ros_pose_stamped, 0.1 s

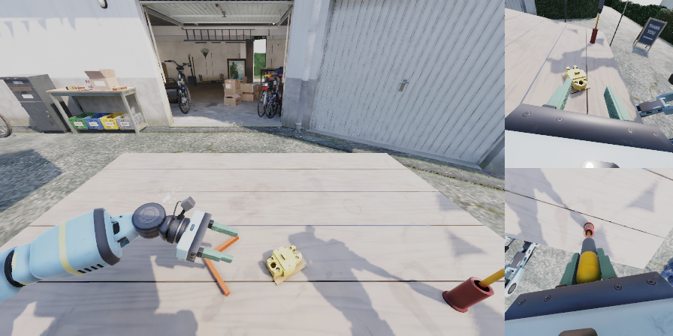R 385 -547 271, 0 0 -100, 48 -88 0, 31. L 461 56 144, -10 -94 -34, -99 11 0, 60. Base. Camera 208 0 555, 83 0 -56, 0 -100 0
right_pose: {position: {x: 0.3847, y: -0.5473, z: 0.2714}, orientation: {x: 0.969, y: 0.247, z: 0.001, w: 0.001}}
right_gripper: {position: 0.0308}
left_pose: {position: {x: 0.4607, y: 0.0561, z: 0.1437}, orientation: {x: 0.547, y: -0.608, z: 0.385, w: 0.428}}
left_gripper: {position: 0.0598}
base: {forward: 0.0000, left: 0.0000, turn_left: 0.000}

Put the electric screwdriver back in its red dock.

right_pose: {position: {x: 0.3837, y: -0.5473, z: 0.2434}, orientation: {x: 0.969, y: 0.247, z: 0.002, w: 0.000}}
right_gripper: {position: 0.0005}
left_pose: {position: {x: 0.4606, y: 0.0562, z: 0.1437}, orientation: {x: 0.547, y: -0.608, z: 0.385, w: 0.428}}
base: {forward: 0.0000, left: 0.0001, turn_left: 0.000}
